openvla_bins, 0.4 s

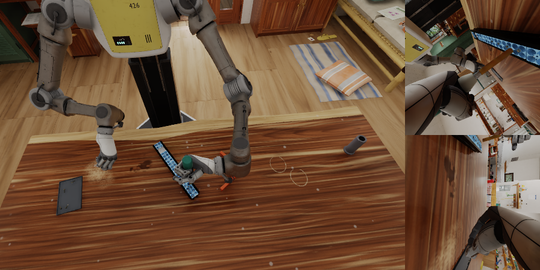R -434 137 894, -57 76 31, 63 65 -43, 0, tips 19 44 122, 20 56 123, 7 48 71, -11 45 63. L -96 161 717, -75 58 -33, 66 59 -46, 0, tips 22 -63 116, 22 -40 73, 6 -39 73, -10 -36 66. Base. Camera 869, -2 -56 -83

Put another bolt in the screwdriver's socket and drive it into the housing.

137 121 129 115 105 114 0 128 128 128 128 128 128 128 128 128 128 128 128 128 128 128 128 128 128 0 128 128 128 128 128 128 127 127 128 128 128 128 128 128 128
